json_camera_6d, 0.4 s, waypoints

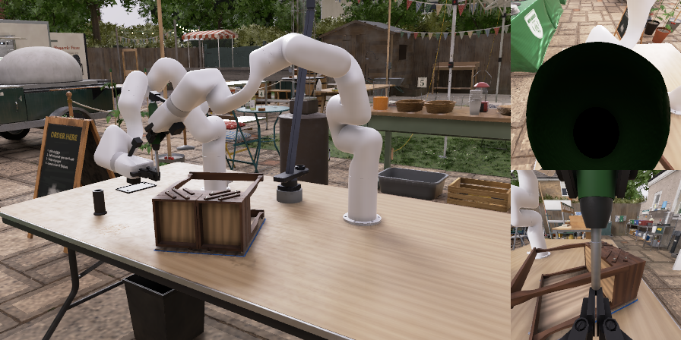R -335 16 1542, 79 25 -56, -60 20 -77, 2. L -314 -111 1492, -56 51 65, 67 -19 72, 29. Camera 544, -3 -97 -23
{"right": {"position": [-0.335, 0.016, 1.542], "rotation": [0.079, -0.949, -0.305, -0.603, 0.199, -0.772], "gripper": 0.002}, "left": {"position": [-0.314, -0.111, 1.492], "rotation": [-0.492, -0.840, 0.229, 0.666, -0.194, 0.720], "gripper": 0.029}}

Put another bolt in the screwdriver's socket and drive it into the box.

{"right": {"position": [-0.335, 0.015, 1.542], "rotation": [0.074, -0.950, -0.302, -0.602, 0.199, -0.773], "gripper": 0.000}, "left": {"position": [-0.315, -0.114, 1.492], "rotation": [-0.489, -0.842, 0.228, 0.668, -0.194, 0.719], "gripper": 0.000}}
